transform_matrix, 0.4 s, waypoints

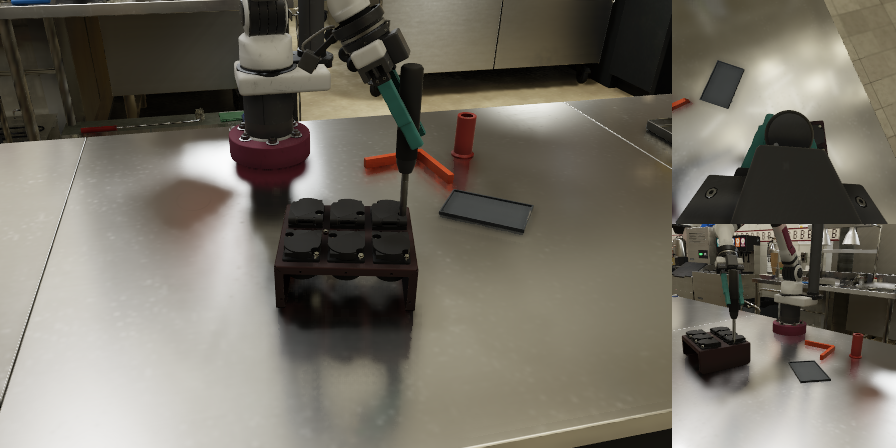R 471 145 217, 22 45 -86, 91 -41 2, 30. Camera 1201 -133 531, -84 19 -51, 22 98 1
matrix: 0.344 0.913 0.219 0.471 0.792 -0.408 0.454 0.145 0.504 0.017 -0.864 0.217; gripper: 0.030

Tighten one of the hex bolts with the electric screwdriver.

matrix: 0.347 0.912 0.217 0.471 0.795 -0.409 0.449 0.144 0.498 0.016 -0.867 0.212; gripper: 0.001
